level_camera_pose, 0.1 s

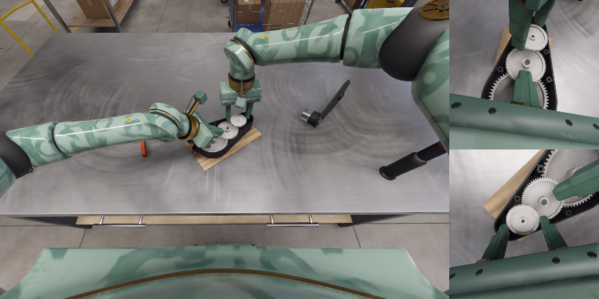R 44 441 383, 0 100 -4, -99 -1 -16, 53. L -18 459 332, 59 70 40, 57 -1 -82, 0. Base. Head 0 60. Camera 1284, 0 87 50, 100 0 0
R511610346500600496401499484053 L496615333559570540557499418000 B500500500 E500500

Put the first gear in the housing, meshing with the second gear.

R511611346500600496401499484043 E499499
